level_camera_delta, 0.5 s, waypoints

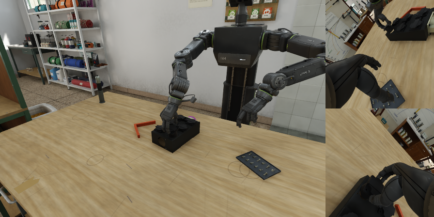R 18 461 778, 5 98 17, -68 16 -72, 40, tips 13 12 104, 21 66 105, 5 65 105, -9 36 47, -18 35 43. L 348 424 735, 0 100 0, 94 0 34, 71, tips 13 2 104, 20 -81 105, 6 -81 106, -8 -34 55, -18 -33 50. Base. Camera 577, -2 42 91, 100 5 0

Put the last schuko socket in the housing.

R502503503492500507485t502522496i498490498m500490498r500500500l500500500 L500500500500500500501t500500500i500500500m500500500r500500499l500500500 B500500500
